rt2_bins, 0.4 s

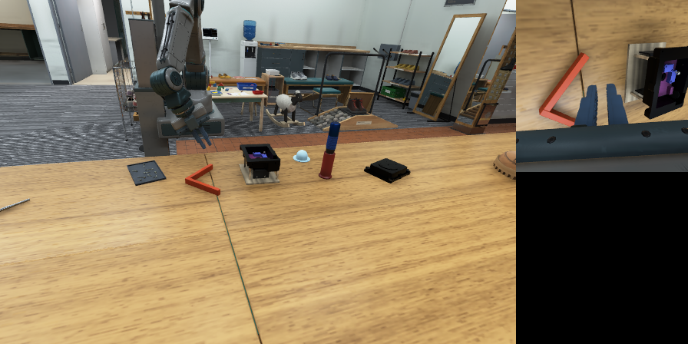R 32 -497 114, 46 2 -89, 89 2 47, 11. Base. Camera -70 -1334 458, 29 83 -47, 95 -30 6

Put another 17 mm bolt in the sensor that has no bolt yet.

0 68 135 115 193 136 61 220 128 128 128
